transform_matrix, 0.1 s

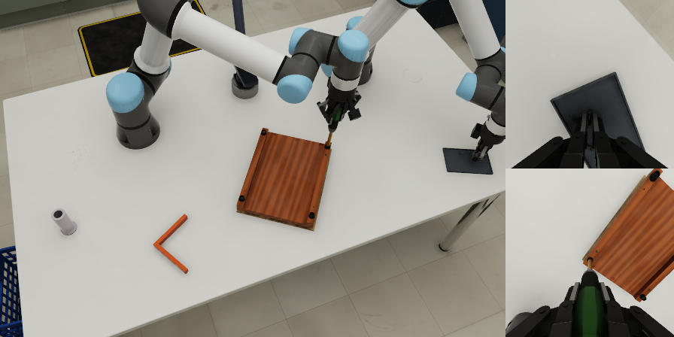R 382 151 207, -2 0 -100, 0 -100 0, 28. L 573 610 28, 0 0 -100, 66 -75 0, 6. Camera 1102 -385 1228, -52 19 -83, 35 94 0
right matrix: 1.000 0.000 -0.022 0.382 0.000 -1.000 0.003 0.151 -0.022 -0.003 -1.000 0.207; gripper: 0.028
left matrix: 0.750 0.661 0.001 0.573 0.661 -0.750 -0.003 0.610 -0.001 0.003 -1.000 0.028; gripper: 0.006

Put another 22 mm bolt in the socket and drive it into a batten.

right matrix: 1.000 0.000 -0.023 0.382 0.000 -1.000 0.003 0.151 -0.023 -0.003 -1.000 0.205; gripper: 0.000
left matrix: 0.750 0.661 0.001 0.573 0.661 -0.750 -0.003 0.610 -0.001 0.003 -1.000 0.029; gripper: 0.008
